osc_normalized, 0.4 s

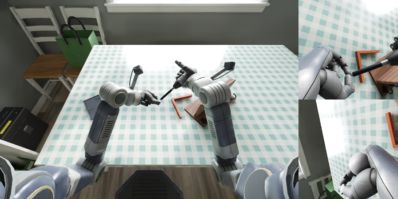R 560 -133 248, 82 57 10, 39 -42 -82, 0, tips 16 22 124, 21 27 114, 6 42 76, -10 38 75, -22 37 73. L 436 -49 145, -10 -85 -52, -85 -20 50, 0, tips 18 -39 106, 20 -52 108, 6 -44 66, -10 -42 59, -22 -40 54. Base. Head 0 53. Camera 107 -1 598, 60 0 -80, 0 -100 0

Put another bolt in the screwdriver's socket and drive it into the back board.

[-0.012, 0.005, -0.002, 0.000, 0.000, 0.000, 1.00, 0.000, 0.000, 0.000, 0.000, 0.000, 0.000, 0.000, 0.000, 0.000, 0.000, 0.000, 0.000, 0.000, 0.000, 0.000, 0.000, 0.000, 0.000, 0.000, 0.000, 0.000, 1.00, 0.000, 0.000, 0.000, 0.000, 0.000, 0.000, 0.000, 0.000, 0.000, 0.000, 0.000, 0.000, 0.000, 0.000, 0.000, 0.000, 0.000, 0.000, 0.000, 0.000]
